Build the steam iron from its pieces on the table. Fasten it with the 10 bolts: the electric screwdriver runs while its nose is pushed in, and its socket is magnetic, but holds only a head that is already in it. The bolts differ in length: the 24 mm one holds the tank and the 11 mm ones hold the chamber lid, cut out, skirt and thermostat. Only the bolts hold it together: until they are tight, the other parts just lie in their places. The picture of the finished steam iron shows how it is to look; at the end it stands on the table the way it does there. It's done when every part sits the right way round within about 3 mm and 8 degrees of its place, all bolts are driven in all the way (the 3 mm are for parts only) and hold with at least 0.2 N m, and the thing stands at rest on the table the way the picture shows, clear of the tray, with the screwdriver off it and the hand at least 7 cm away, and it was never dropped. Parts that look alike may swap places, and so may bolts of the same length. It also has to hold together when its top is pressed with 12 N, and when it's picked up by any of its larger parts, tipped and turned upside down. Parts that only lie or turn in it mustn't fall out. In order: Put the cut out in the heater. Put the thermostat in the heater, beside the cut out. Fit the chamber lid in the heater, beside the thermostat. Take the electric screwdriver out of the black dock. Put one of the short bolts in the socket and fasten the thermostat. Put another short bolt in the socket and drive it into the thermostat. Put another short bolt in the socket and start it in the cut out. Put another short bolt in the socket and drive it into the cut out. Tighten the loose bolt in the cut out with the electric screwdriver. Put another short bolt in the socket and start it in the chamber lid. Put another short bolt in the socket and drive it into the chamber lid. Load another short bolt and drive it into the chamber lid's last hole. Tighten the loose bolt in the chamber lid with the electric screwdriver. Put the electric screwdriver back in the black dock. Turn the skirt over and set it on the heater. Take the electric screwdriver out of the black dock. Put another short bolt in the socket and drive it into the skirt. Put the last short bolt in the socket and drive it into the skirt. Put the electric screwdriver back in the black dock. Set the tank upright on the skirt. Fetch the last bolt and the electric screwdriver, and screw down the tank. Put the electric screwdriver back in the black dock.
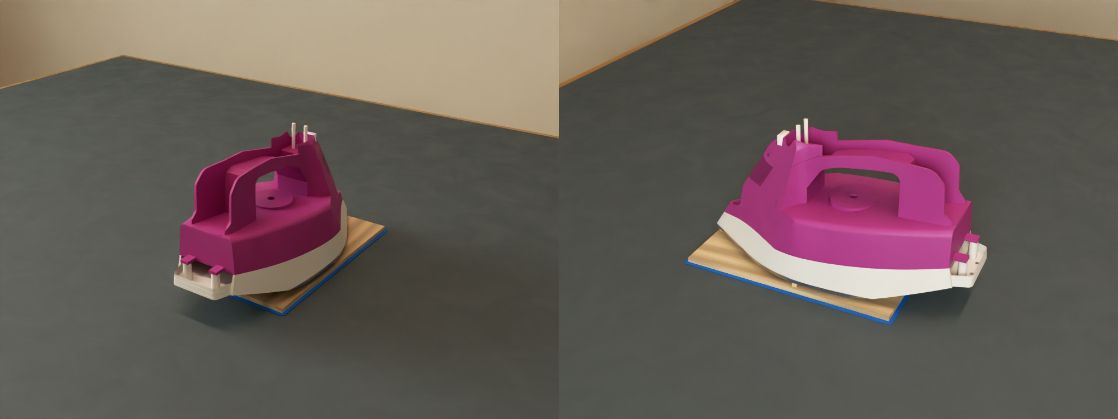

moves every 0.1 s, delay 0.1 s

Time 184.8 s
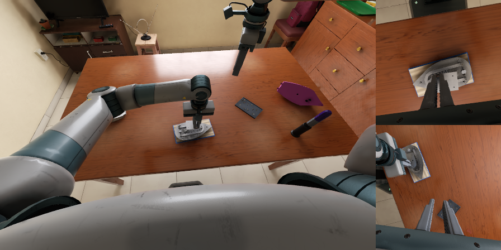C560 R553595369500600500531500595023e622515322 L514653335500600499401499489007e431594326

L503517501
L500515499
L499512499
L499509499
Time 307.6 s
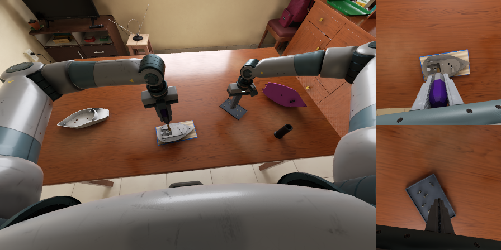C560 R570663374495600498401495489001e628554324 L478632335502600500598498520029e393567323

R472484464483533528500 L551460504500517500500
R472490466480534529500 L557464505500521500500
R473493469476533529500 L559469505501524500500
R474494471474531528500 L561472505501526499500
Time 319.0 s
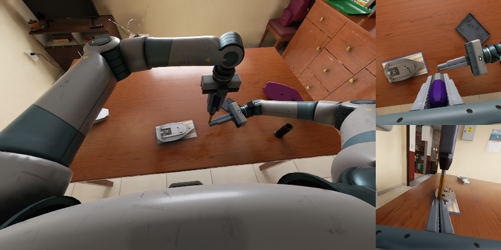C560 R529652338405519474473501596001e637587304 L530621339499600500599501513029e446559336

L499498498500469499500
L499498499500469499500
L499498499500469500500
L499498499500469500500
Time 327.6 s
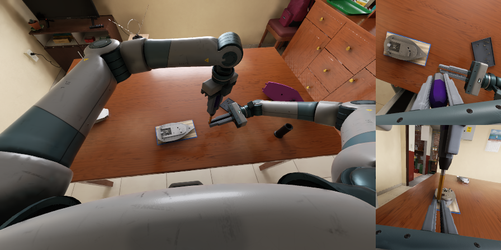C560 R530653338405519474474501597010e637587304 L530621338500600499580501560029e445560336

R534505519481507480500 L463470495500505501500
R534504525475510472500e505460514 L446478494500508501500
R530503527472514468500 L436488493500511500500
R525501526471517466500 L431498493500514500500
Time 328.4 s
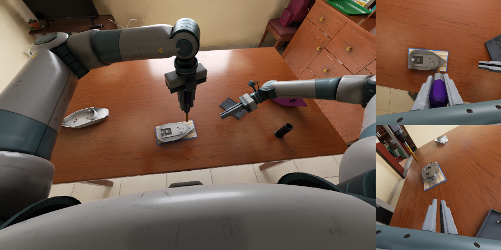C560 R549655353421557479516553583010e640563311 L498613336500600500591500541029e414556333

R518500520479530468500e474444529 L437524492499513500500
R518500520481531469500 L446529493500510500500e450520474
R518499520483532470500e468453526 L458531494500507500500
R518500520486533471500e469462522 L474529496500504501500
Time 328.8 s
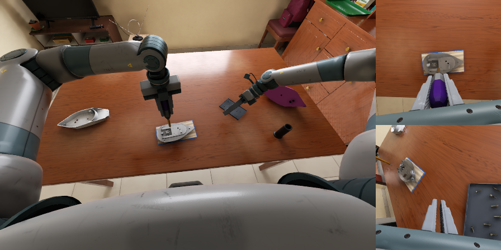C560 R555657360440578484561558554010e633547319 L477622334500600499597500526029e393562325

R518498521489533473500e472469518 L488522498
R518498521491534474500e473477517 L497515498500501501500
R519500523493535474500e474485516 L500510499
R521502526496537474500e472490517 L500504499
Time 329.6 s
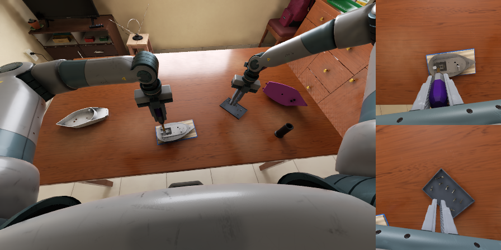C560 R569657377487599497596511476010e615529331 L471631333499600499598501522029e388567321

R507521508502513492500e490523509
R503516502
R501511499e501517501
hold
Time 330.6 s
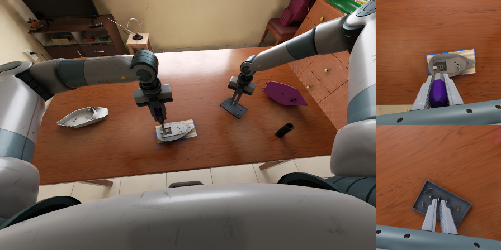C560 R573664381499600500590500456010e611536334 L471630333499600499598501522029e388566321

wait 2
Re506512498
Re513521494
Re519528491 Le500501500
R500499499e520531490
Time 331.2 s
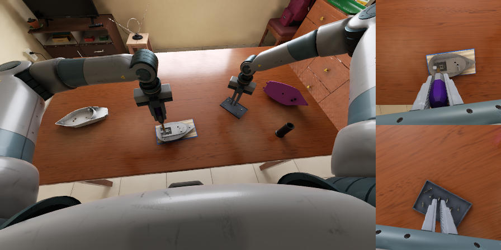C560 R573663381500600500590500456010e614537333 L471628333499600499598501522029e388565321

Re518530490
Re516533490 Le500500499
Re514532490
Re512531490
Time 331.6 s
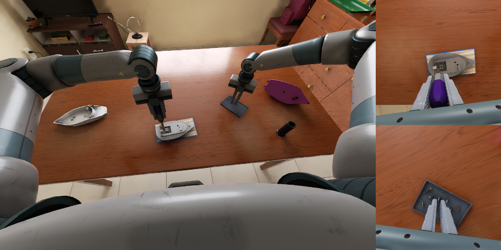C560 R572661381499600500590500456010e620545329 L471626333499600499598501522029e388565321

Re509532491
Re509533490
Re507533490
Re506532490
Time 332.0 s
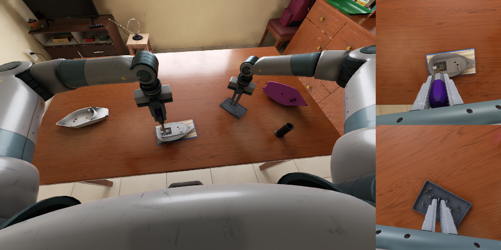C560 R573665381499600500590500456010e625558326 L471630333499600499598501522029e388566321

Re504531491
Re502532491
Re500530492
hold
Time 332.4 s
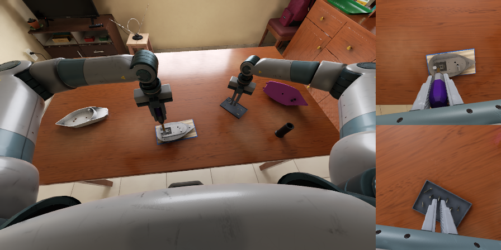C560 R572664381499600500590500456010e627568322 L471630333499600499598501522029e388566321

hold
hold
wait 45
L499499499
L499502499501501499500
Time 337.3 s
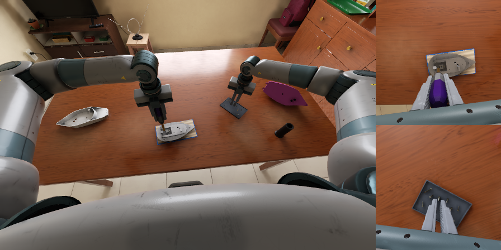C560 R573665381499600500590500456010e628573320 L471630333499600499598501522029e388566321

L499505499
L499507500501501498500
L499506500
L499504500
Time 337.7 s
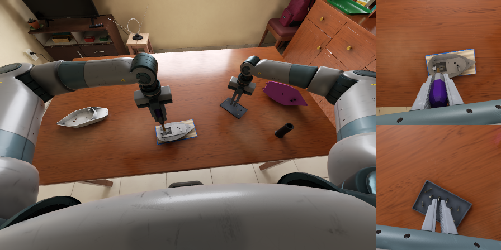C560 R573665381499600500590500456010e628573320 L471632333500600500598499521029e387567320

L499502499
hold
hold
hold
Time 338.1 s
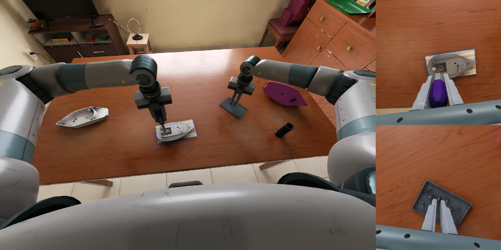C560 R573665381499600500590500456010e628573320 L470633333501600500598499521029e386568320

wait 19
L499499499
L499500499
L499501498
L499501498
L499501499
hold
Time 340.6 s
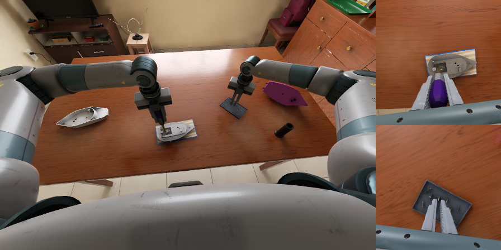C560 R573665381499600500590500456010e628573320 L470634333501600500598499521029e386569319

L499500499
hold
hold
hold
hold
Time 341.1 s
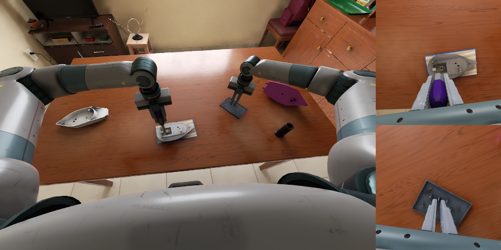C560 R573665381499600500590500456010e628573320 L470635333501600500598499521029e386569319

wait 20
L500499499
L500500499
L500501499
L500501499
L500501499
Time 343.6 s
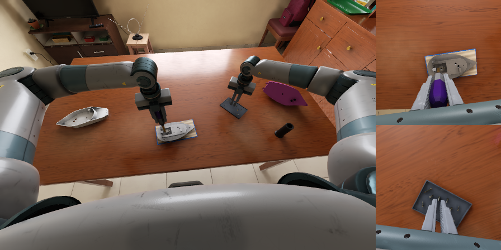C560 R573665381499600500590500456010e628573320 L470635333501600500598499521029e386569319

L499501499
hold
hold
hold
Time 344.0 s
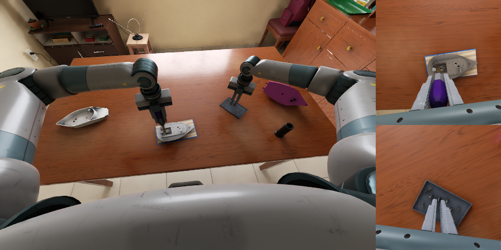C560 R573665382499600500590501456010e628573320 L470635334501600500598499521029e386570319

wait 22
L500501499
L500503499
L499504499
L499505499
hold
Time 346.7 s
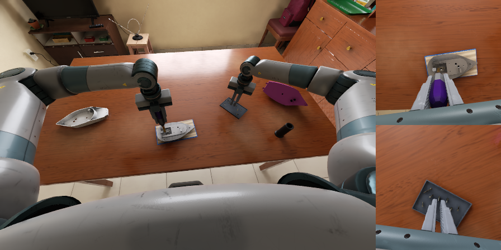C560 R573665382499600500590501456010e628573320 L470636334501600500598499521029e386570319

hold
hold
L499503499
hold
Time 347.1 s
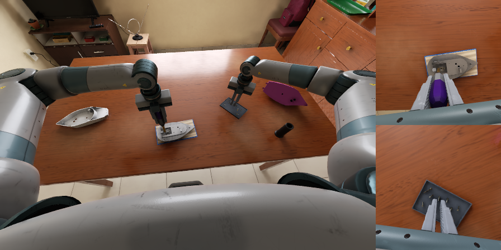C560 R573665382499600500590501456010e627573321 L470636334501600500598499521029e386570319

hold
L499503498
hold
L500503499
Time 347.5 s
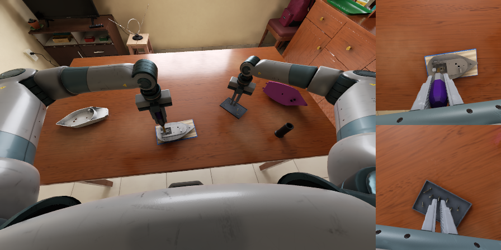C560 R573665382499600500590501456010e627573321 L470636334501600500598499521029e386570319

L500503499
hold
L499503499
hold
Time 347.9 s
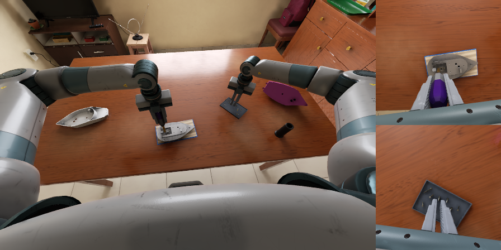C560 R573665382499600500590501456010e627573321 L470637334501600500598499521029e386570319

L499503499
hold
hold
hold
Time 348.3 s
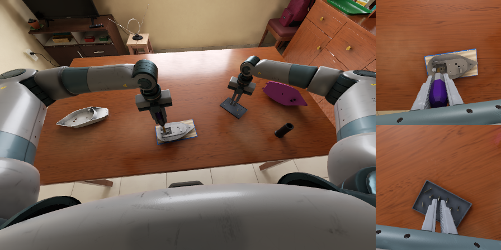C560 R573665382499600500590501456010e627573321 L470637334501600500598499521029e386571319

hold
L499503499
hold
hold
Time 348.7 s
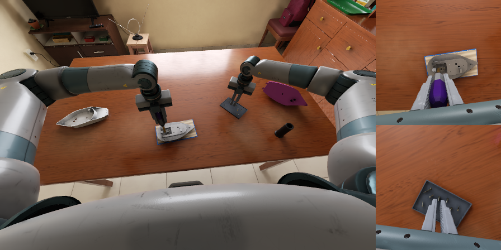C560 R573665382499600500590501456010e627573321 L470637334501600500598499521029e386571319

L499503499
hold
hold
L500503499
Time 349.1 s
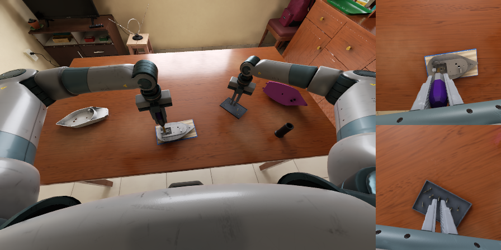C560 R573665382499600500590501456010e627573321 L470637334501600500598499521029e386571319

hold
hold
L499503499
hold
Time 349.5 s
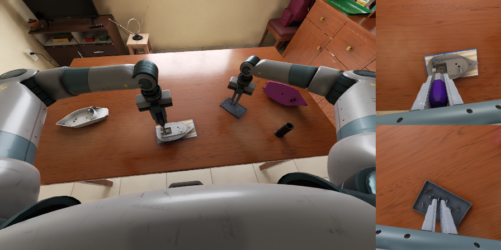C560 R573665382499600500590501456010e627573321 L470637334501600500598499521029e386571319

hold
L499503498
hold
hold
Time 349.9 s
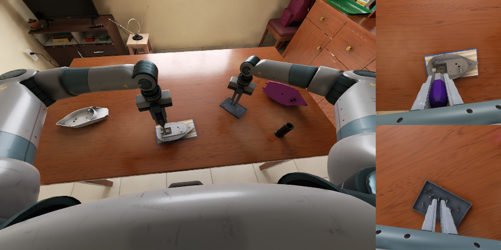C560 R573665382499600500590501456010e627573321 L470637334501600500598499521029e386571319

hold
hold
hold
hold
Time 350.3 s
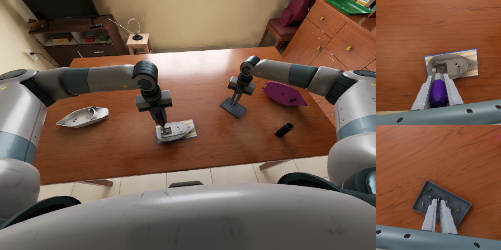C560 R573665382499600500590501456010e627573321 L470637334501600501598499521029e386571319

hold
hold
hold
hold
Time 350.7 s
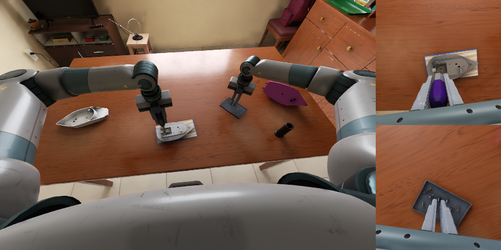C560 R573665382499600500590501456010e627573321 L470637334501600501598499521029e386571319

hold
hold
hold
hold
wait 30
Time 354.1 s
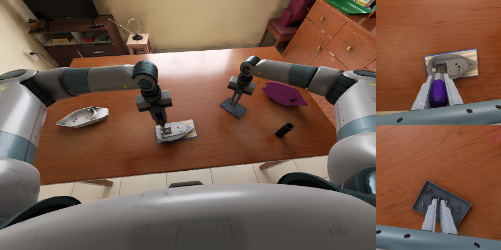C560 R573665382499600500590501456010e627573321 L470637334501600501598499521029e386571319

hold
hold
hold
hold
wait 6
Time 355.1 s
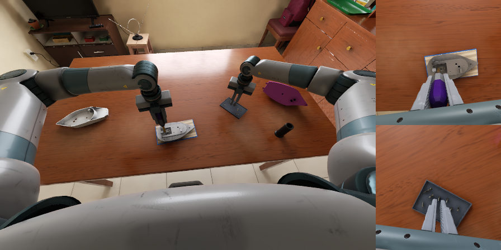C560 R573665382499600500590501456010e627573321 L470637334501600501598499521029e386571319

hold
hold
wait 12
R500502499500501499500
R500506499499502499500
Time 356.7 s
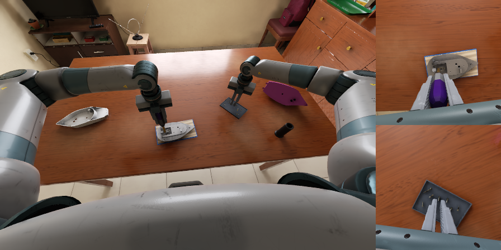C560 R573665382499600500590501456010e627573321 L470637334501600501598499521029e386571319

R500508499
R500508499
R499506499
R499504499
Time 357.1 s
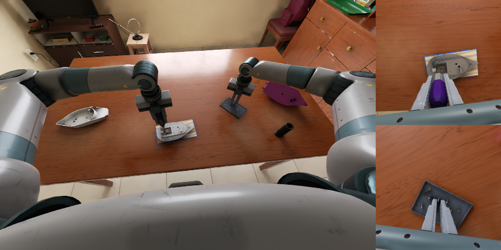C560 R573667382500600499589499455010e626575321 L470637334501600501598499521029e386571319

R499502500
hold
hold
hold
hold
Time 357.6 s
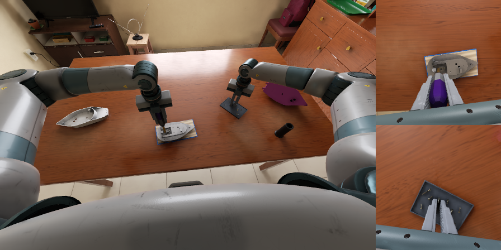C560 R573668382500600499589499455009e626575321 L470637334501600501598499521029e386571319

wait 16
R499500499501500500497
hold
R500500499500500500497
hold
